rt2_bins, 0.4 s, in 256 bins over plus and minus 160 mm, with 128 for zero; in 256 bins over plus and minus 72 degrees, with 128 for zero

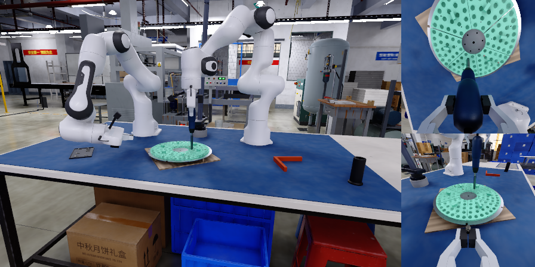R 493 -209 104, -46 87 -17, 88 47 0, 2. L 391 51 215, 0 1 -100, -97 -25 0, 36. Camera 1406 326 380, -95 -21 -24, -22 97 1

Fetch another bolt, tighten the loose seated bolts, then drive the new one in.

0 128 128 128 128 128 128 255 128 128 131 128 128 128 170
